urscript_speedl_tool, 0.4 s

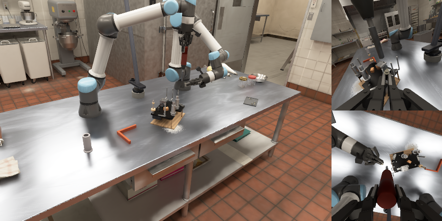R 137 333 1502, -2 100 -1, -60 -1 -80, 37. L 181 583 1519, -91 23 -35, -30 25 92, 4. Camera 775, 2 46 89, 100 -4 0

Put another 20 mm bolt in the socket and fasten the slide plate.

speedl(in_tool([0.000, 0.000, 0.000, 0.00, 0.00, 0.00]), a=5) # right
rq_move(254) # right
speedl(in_tool([0.032, 0.001, 0.059, 0.07, 0.10, -0.52]), a=5) # left
rq_move(255) # left
